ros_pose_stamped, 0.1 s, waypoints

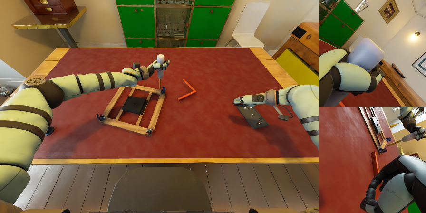R 473 -391 87, 33 10 -94, 18 97 17, 0, tips 15 31 87, 17 41 87, 5 36 59. L 603 -55 219, -24 -97 4, -97 24 -3, 0, tips 30 -54 86, 16 -29 62, 4 -27 61. Base. Head 0 46. Camera 170 -2 539, 55 0 -84, 0 -100 0
right_pose: {position: {x: 0.4733, y: -0.3909, z: 0.0867}, orientation: {x: 0.101, y: 0.980, z: 0.068, w: 0.160}}
right_gripper: {position: 0.0000}
right_thumb: {thumb_x: 0.0150, thumb_y: 0.0307, thumb_z: 0.0874}
right_index: {index_x: 0.0168, index_y: 0.0409, index_z: 0.0873}
right_middle: {middle_x: 0.0051, middle_y: 0.0362, middle_z: 0.0589}
left_pose: {position: {x: 0.6027, y: -0.0548, z: 0.2191}, orientation: {x: 0.420, y: -0.551, z: 0.453, w: 0.561}}
left_gripper: {position: 0.0000}
left_thumb: {thumb_x: 0.0304, thumb_y: -0.0543, thumb_z: 0.0857}
left_index: {index_x: 0.0163, index_y: -0.0286, index_z: 0.0617}
left_middle: {middle_x: 0.0043, middle_y: -0.0273, middle_z: 0.0607}
base: {forward: 0.0000, left: 0.0000, turn_left: 0.000}
head: {pan: -0.002, tilt: 0.802}

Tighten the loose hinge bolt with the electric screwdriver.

right_pose: {position: {x: 0.4632, y: -0.4167, z: 0.0842}, orientation: {x: 0.130, y: 0.977, z: 0.065, w: 0.157}}
right_thumb: {thumb_x: 0.0155, thumb_y: 0.0341, thumb_z: 0.0863}
right_index: {index_x: 0.0166, index_y: 0.0405, index_z: 0.0868}
right_middle: {middle_x: 0.0051, middle_y: 0.0361, middle_z: 0.0568}
left_pose: {position: {x: 0.6024, y: -0.0548, z: 0.2198}, orientation: {x: 0.421, y: -0.553, z: 0.452, w: 0.559}}
left_thumb: {thumb_x: 0.0272, thumb_y: -0.0642, thumb_z: 0.0798}
left_index: {index_x: 0.0167, index_y: -0.0369, index_z: 0.0409}
left_middle: {middle_x: 0.0043, middle_y: -0.0375, middle_z: 0.0459}
base: {forward: -0.0001, left: 0.0002, turn_left: 0.000}
head: {pan: -0.004, tilt: 0.802}
